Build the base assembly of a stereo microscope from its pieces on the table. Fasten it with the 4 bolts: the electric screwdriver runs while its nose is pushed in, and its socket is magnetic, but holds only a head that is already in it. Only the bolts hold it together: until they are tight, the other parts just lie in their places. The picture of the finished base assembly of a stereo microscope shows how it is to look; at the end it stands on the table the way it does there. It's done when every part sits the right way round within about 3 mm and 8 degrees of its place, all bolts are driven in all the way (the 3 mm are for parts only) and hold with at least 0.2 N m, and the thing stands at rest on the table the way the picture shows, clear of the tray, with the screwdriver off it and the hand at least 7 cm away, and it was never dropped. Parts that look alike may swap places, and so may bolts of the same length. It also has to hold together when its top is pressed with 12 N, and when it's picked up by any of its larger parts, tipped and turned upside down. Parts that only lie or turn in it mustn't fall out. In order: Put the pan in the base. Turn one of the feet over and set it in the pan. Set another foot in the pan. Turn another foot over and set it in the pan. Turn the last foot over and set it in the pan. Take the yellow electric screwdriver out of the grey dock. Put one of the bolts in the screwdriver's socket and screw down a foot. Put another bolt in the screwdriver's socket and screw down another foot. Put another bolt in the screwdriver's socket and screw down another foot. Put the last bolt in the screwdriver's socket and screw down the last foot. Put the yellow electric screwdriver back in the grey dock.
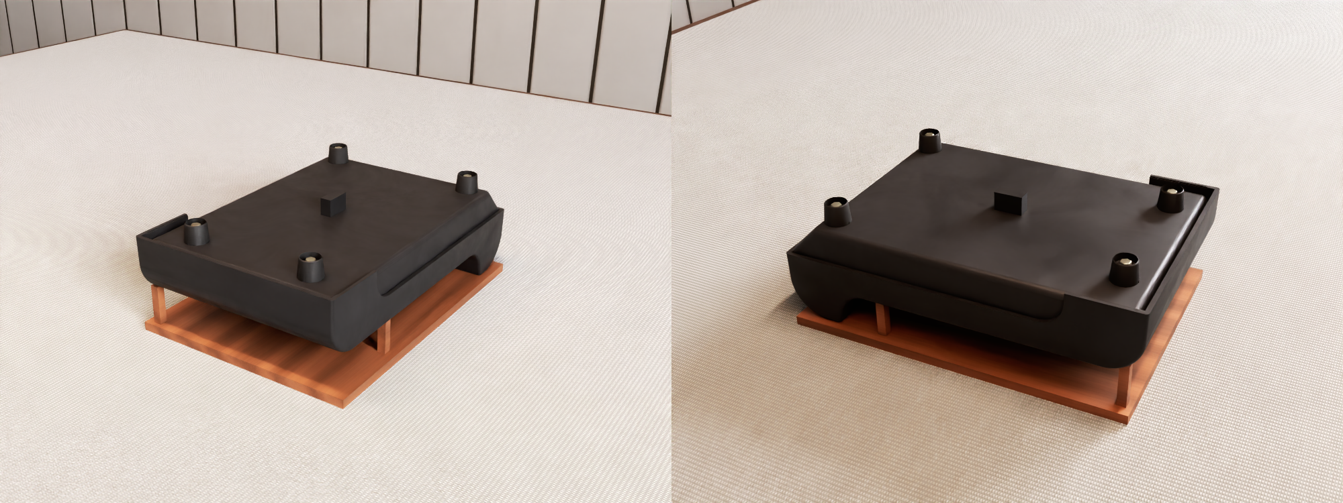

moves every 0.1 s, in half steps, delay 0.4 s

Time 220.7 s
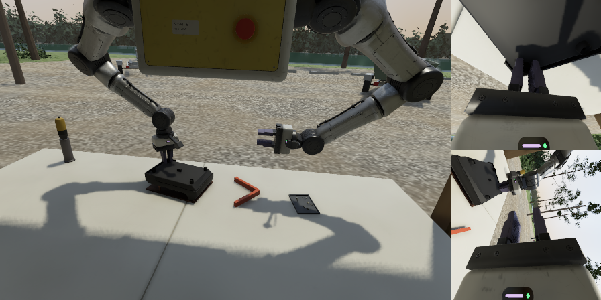C523 R529572448401499514501400501027e632517425 L441613475501600501415501447014e379513476

L498490499500498500500
L488478504500494500500
L471466507500488500528e471468490
L449460512500480500500
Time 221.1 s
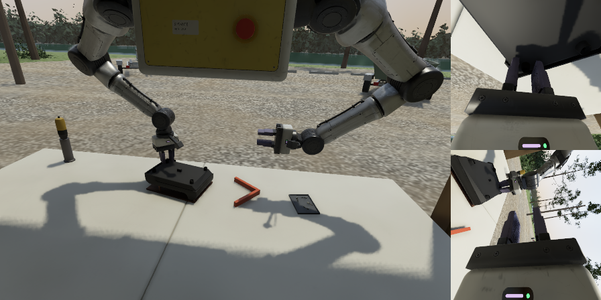C523 R529572448401499514501400501027e632517425 L441613475501600501415501447026e379513476

L427458517500470500500
L412458521500466500500
L405460524500464500500e437446442
L404464526498462499500
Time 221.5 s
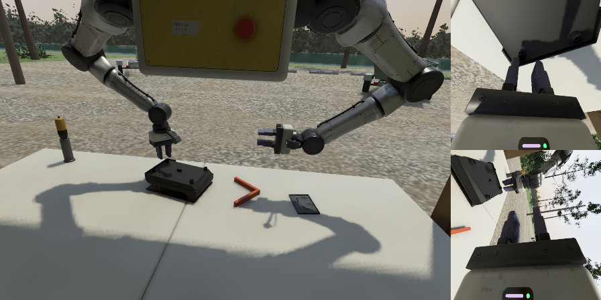C523 R529572448401499514501400501027e632517425 L437607476501600501419502441026e375509475

L404466526498462499500
L403468525499464502500
L404470526499464502500
L404470526500462500500
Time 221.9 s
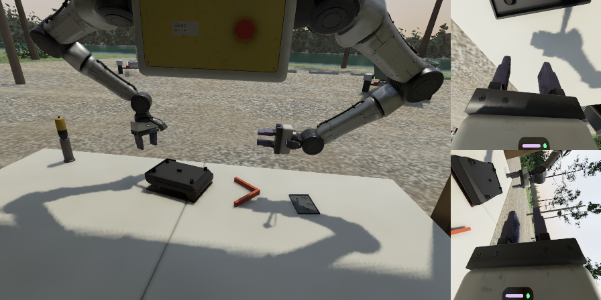C523 R529573448401499514501400501027e632517425 L418598481501600501437501422054e361498464

L405470524500462500500e476468449
L404470523500462500500
L403470525500462500500
L401472524499464502500
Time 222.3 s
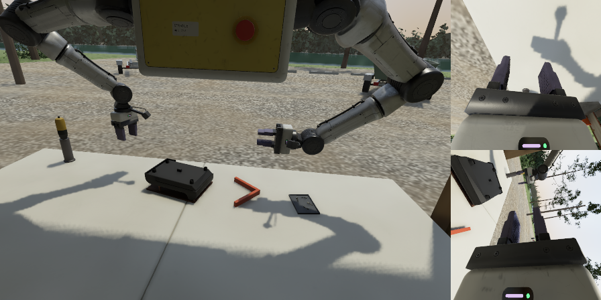C523 R529572448401499514501400501027e632518425 L397591487501600500462501408054e352489450

L401470524499464502500
L402472526500462500500
L401474524500462500500
L401474524500464500500
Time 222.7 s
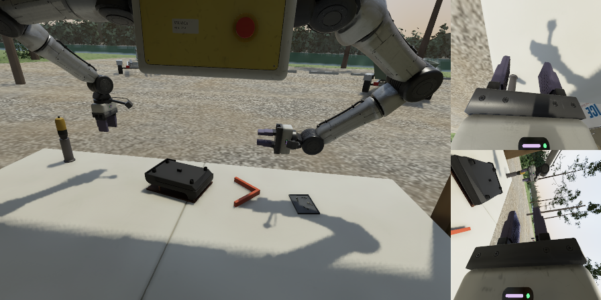C523 R529573448401499514501400501027e632517425 L375584492501600500490501400054e347483439

L401472524499464502500
L400474525501462503500
L402476526502462501500
L408484524500466500500
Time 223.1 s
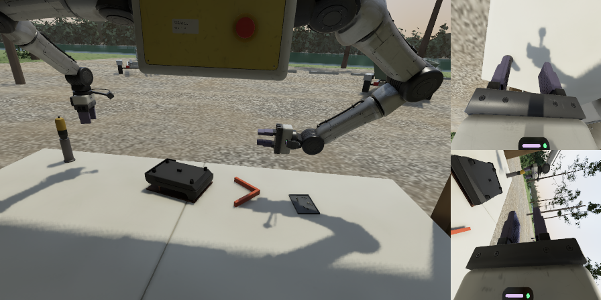C523 R529572448401499514501400501027e632517425 L353578497501600500519500402054e345481434

L416492522499468502500
L434504517499474502500
L457516510499484502500e512510536
L477520506502492501500
